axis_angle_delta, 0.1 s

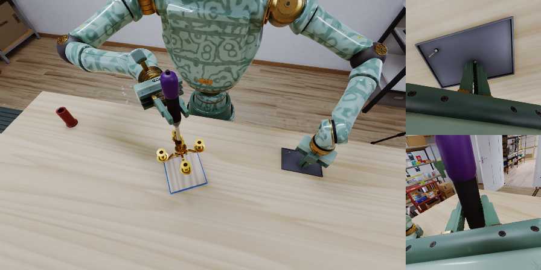R 549 12 344, 72 69 -1, 69 -72 0, 29. L 418 435 15, 1 0 -100, 47 88 0, 4. Base. Camera 827 131 690, -56 -12 -82, -21 98 0

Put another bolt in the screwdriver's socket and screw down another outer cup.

right position: 0.0 0.0 0.1; gripper: 0.1
left position: -0.1 0.0 0.0; rotation: 0.07 -0.59 -0.81 0.1; gripper: 0.7
base: 0.0 0.0 0.0
